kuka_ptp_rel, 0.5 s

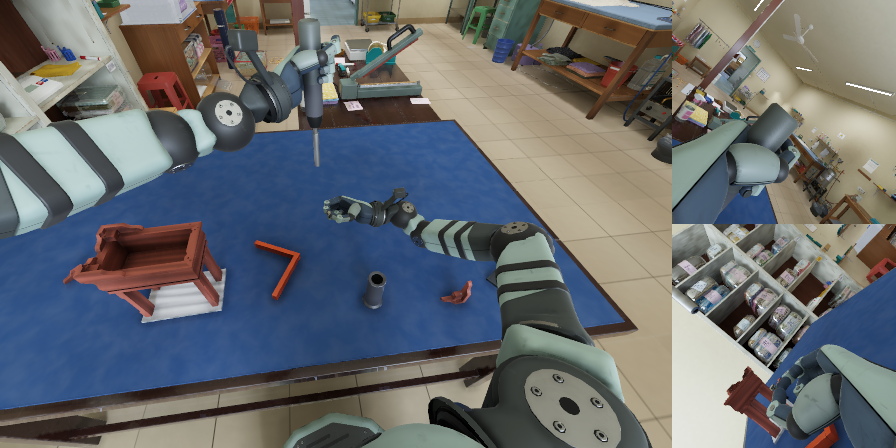R joints 73 52 67 72 -54 -51 21, 526 -177 916, -36 91 21, 93 37 -2, 0, tips 14 33 90, 16 44 92, 6 37 56, -8 35 50. L joints 132 3 50 79 -28 11 48, 529 -218 1233, -24 -96 12, -97 23 -7, 0, tips 30 -55 86, 17 -30 60, 5 -30 59, -8 -26 55. Torso joints 629. Base. Head -23 48. Camera 129 -33 1360, 62 -26 -75, -38 -92 0

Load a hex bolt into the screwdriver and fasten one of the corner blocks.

R: PTP_REL {A1 -0.07, A2 -2.20, A3 1.56, A4 -0.63, A5 0.66, A6 1.47, A7 1.84}
R: GRIP(0.2)
L: PTP_REL {A1 -0.02, A2 -0.06, A3 0.01, A4 -0.07, A5 0.03, A6 -0.02, A7 0.02}
